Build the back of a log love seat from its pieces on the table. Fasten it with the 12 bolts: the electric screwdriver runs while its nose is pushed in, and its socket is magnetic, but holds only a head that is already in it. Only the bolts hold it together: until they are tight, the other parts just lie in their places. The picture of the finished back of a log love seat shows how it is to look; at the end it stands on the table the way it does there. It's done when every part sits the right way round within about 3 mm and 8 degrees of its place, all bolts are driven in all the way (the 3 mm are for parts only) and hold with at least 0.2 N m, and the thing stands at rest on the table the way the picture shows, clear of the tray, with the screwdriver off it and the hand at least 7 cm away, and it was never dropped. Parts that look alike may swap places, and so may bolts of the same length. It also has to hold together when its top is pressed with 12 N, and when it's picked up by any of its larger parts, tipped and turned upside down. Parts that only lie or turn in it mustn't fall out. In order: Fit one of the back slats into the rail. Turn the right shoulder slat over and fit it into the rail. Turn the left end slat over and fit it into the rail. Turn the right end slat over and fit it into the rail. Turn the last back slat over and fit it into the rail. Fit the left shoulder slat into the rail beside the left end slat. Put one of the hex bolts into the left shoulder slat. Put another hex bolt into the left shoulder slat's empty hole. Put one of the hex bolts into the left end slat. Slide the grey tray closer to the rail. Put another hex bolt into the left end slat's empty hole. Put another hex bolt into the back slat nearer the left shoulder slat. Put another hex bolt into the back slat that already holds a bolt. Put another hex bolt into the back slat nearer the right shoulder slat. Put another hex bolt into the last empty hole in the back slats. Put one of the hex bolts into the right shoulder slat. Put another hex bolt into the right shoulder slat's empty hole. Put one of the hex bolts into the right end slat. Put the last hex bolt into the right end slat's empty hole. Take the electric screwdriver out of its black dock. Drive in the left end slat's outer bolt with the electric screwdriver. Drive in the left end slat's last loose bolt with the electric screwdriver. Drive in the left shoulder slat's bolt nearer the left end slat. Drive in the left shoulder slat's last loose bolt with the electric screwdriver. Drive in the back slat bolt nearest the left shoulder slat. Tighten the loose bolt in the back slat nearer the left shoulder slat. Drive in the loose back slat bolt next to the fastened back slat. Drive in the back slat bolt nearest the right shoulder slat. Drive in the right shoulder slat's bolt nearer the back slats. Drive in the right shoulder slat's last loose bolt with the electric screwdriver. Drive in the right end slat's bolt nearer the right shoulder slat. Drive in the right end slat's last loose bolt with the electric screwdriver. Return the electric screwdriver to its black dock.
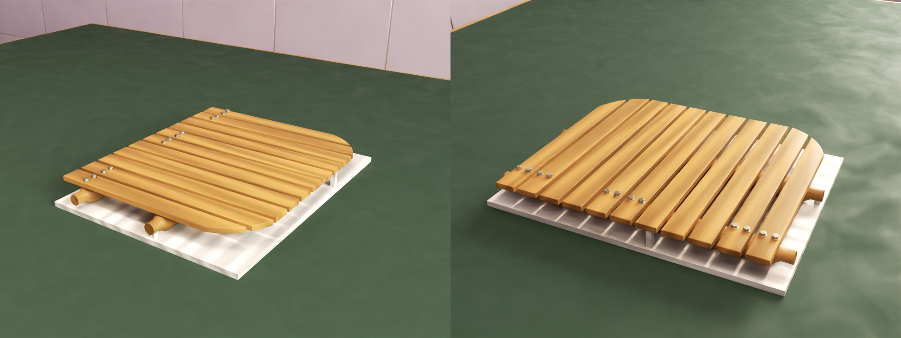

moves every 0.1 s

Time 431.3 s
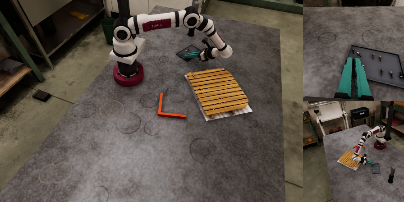C551 R553677482434554552563502578006

R495482490489499500500
R493481483483500500500
R491481474476501499500
R490482467469501498500
R491483462465501495500
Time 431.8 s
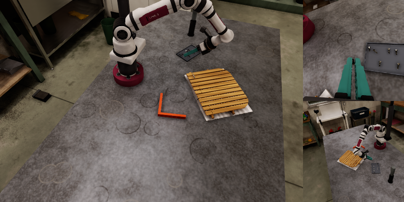C551 R549667469437573527565531569006

R494485460463502492500
R499486459464504487500
R503487459467505483500
R507490462470506479500
R510492467473506475500
